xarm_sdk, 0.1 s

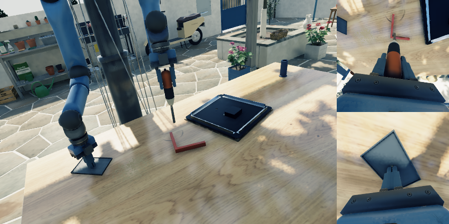R 406 -327 777, -1 0 -100, -43 90 0, 2. L 513 37 1046, 22 -9 -97, 38 92 0, 38. Base. Camera 1183 -272 1342, -80 35 -49, 47 87 -16
right.set_servo_cartesian([406.1, -326.8, 776.7, 179.9, -0.4, -154.5])
right.set_gripper_position(18)
left.set_servo_cartesian([512.5, 37.1, 1046.3, 179.9, 13.9, 157.6])
left.set_gripper_position(340)
base.move(0.0, 0.0, 0.0)

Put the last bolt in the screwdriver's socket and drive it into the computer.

right.set_servo_cartesian([407.2, -318.7, 789.4, 178.4, 1.2, -156.5])
right.set_gripper_position(39)
left.set_servo_cartesian([512.1, 37.1, 1047.6, 179.9, 14.0, 157.6])
left.set_gripper_position(266)
base.move(0.0, 0.1, 0.0)
